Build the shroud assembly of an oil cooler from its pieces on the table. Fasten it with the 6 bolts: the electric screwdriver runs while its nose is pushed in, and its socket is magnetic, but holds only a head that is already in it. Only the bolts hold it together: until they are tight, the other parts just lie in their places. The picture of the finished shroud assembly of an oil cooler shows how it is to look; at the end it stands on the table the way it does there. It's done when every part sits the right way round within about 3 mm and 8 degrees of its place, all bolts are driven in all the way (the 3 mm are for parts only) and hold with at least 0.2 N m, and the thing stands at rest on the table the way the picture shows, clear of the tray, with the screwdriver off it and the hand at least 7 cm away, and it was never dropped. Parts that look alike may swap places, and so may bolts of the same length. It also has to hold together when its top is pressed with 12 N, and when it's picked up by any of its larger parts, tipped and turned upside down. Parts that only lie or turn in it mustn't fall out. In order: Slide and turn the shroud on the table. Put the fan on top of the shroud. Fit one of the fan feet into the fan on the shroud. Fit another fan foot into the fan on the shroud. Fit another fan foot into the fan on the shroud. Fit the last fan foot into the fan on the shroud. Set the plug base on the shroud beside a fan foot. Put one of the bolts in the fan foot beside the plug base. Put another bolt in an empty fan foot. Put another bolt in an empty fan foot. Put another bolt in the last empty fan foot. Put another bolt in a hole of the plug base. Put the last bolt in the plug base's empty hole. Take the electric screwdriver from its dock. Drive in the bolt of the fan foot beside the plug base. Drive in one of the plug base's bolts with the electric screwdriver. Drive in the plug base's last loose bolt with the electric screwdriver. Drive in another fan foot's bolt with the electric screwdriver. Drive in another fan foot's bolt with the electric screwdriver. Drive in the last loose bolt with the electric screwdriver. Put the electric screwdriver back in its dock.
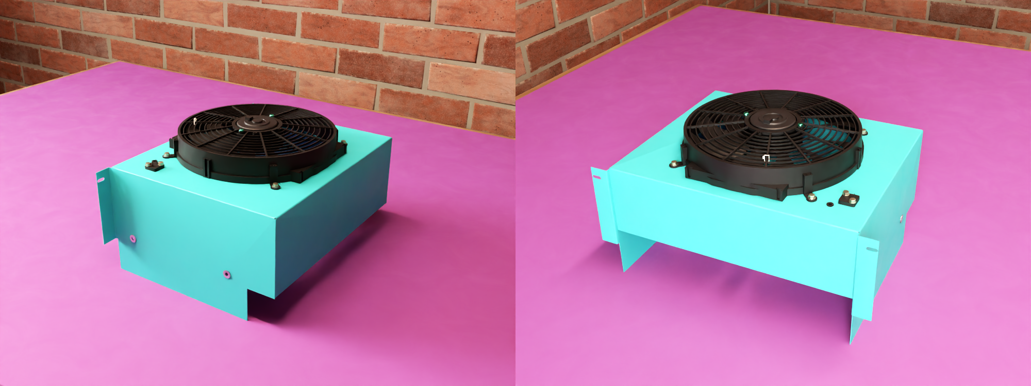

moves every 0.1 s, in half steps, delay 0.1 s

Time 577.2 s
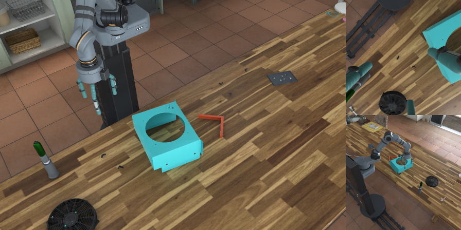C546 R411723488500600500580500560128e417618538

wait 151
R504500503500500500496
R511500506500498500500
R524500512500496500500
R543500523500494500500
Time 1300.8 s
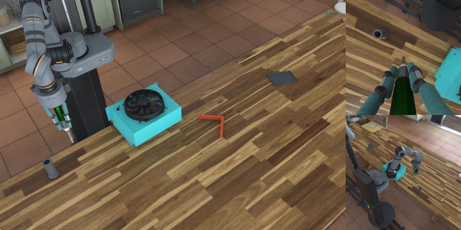C546 R374730463501600500475500597028e365632515

R409508459
R411512463
R420520467
R449530479
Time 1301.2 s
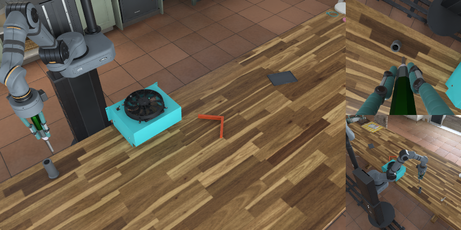C546 R354733454501600501475500597028e355636508

R475534490
R494526499
R500516502
hold
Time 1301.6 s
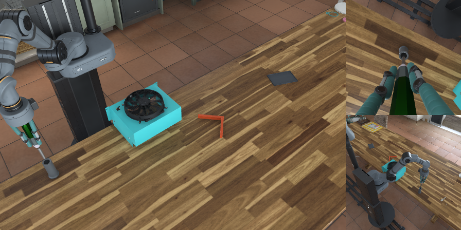C546 R347740451500600500475500597028e351639503

R502500500
hold
hold
hold
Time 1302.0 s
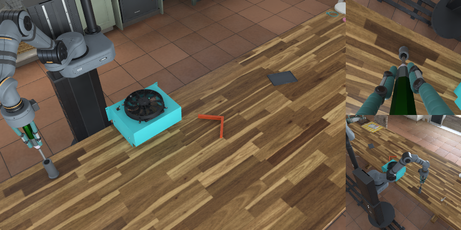C546 R347741451500600500475500597028e351639503

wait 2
R500502502
R500508502
R502520502
R502530500
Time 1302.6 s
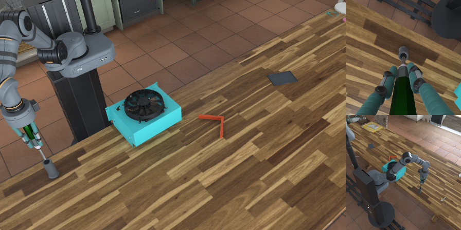C546 R347742451500600500475500597028e351639503

R502540500
R500546500
R500546500
R500544500
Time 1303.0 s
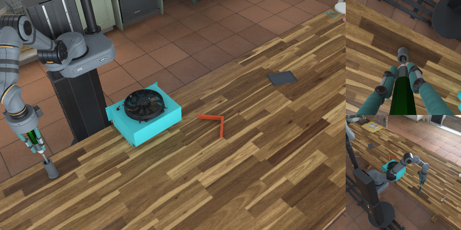C546 R347750451500600500475500597028e351642499

R500542500
R500538500
R500534502
R498530502
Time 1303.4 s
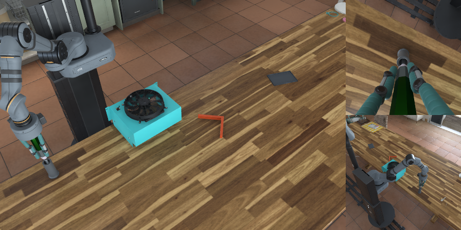C546 R347760451500600500475500597028e351646494

R498520500
R500512500
hold
hold
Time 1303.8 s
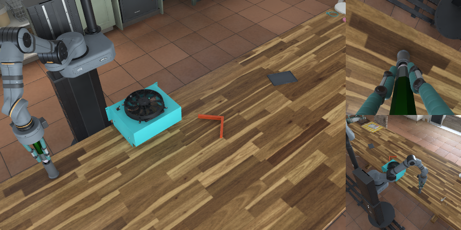C546 R347766451500600500475500597028e350649491

hold
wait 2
R500500502
R500504500
R500508500
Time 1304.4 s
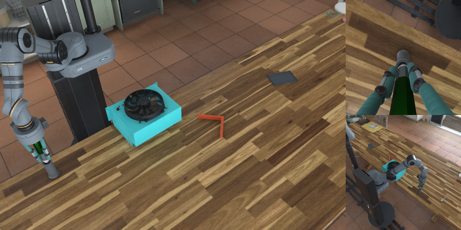C546 R347766451500600500475500597028e350649491

R500508500
R500508500
R500506500
R500506498
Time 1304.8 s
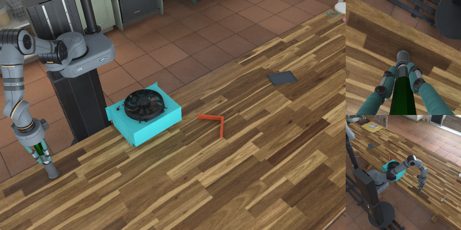C546 R347768451500600500475500597028e350650490

R500506500
R500506500
R500496500
hold
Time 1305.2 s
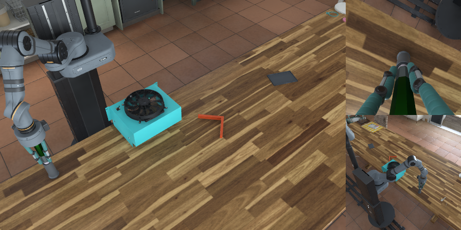C546 R347770451500600500475500597028e350651489

hold
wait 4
R502500500
hold
R502502500
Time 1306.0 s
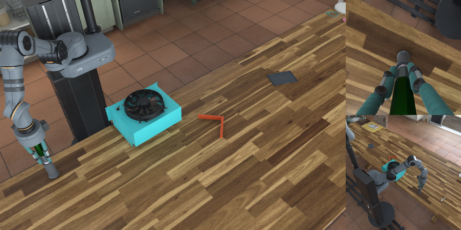C546 R347769451500600500475500597028e350651490

hold
R502500498
hold
R504502499
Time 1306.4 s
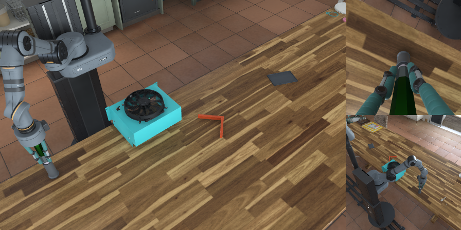C546 R347769451500600500475500597028e350651489

R504502501
R504500501
R502500502
hold
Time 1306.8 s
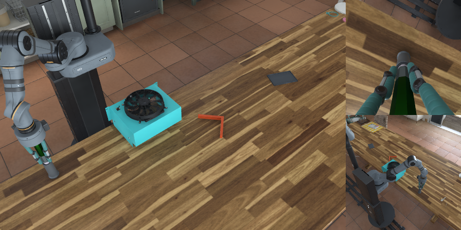C546 R347769451500600500475500597028e350651490

R500502502
R500502500
R500500498
hold
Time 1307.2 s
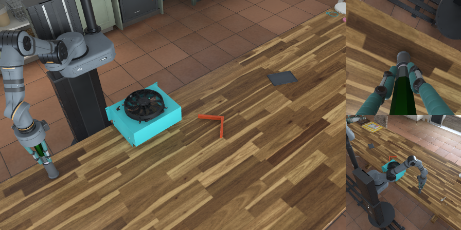C546 R347770451500600500475500597028e350651489

hold
R502500498
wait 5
R502502500500500500524
hold
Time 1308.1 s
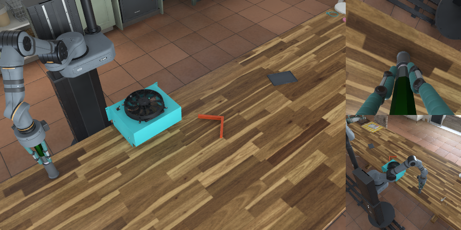C546 R347770451500600500475500597028e350651489

hold
hold
hold
hold
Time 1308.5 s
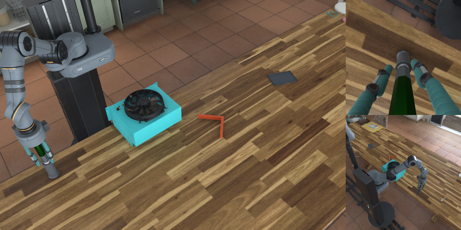C546 R347770451500600500475500597053e350651489

hold
R500490500
R500478500
R500458500
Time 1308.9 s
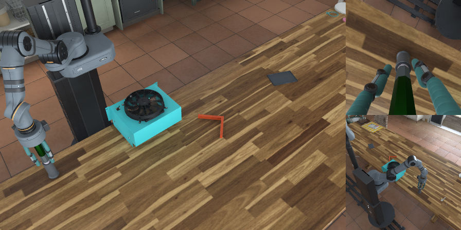C546 R347769451500600500475500597052e350651490

R500438500
R500418500
R500408502
R500404502
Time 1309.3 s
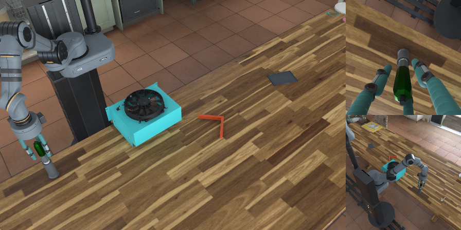C546 R347756451500600500475500597052e351644496

R502406500
R502418498
R502432498
R500452500
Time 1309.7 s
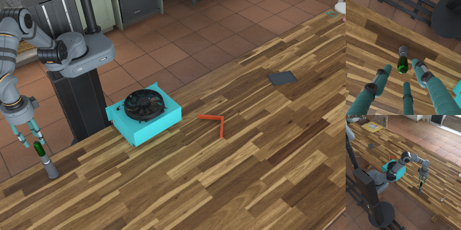C546 R347736451500600499475501597052e351638505

R500472502
R500488500
hold
hold
